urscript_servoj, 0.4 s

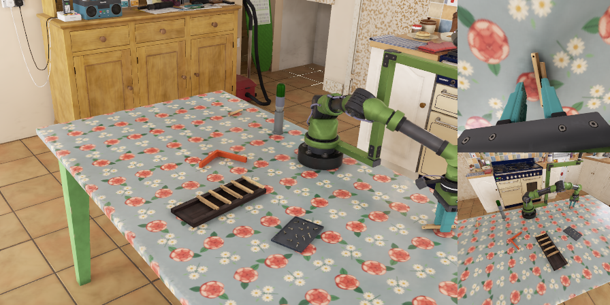R joints -59 65 54 68 -76 84 -60, 40 540 26, 0 0 -100, -53 -85 0, 27. Camera 1245 1129 814, -53 -73 -43, -82 58 2
servoj([-1.0218, 1.1385, 0.9493, 1.1936, -1.3229, 1.4582, -1.0428])
rq_move(181)

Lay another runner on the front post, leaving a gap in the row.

servoj([-1.0127, 1.1249, 0.9522, 1.2288, -1.3194, 1.4428, -1.0180])
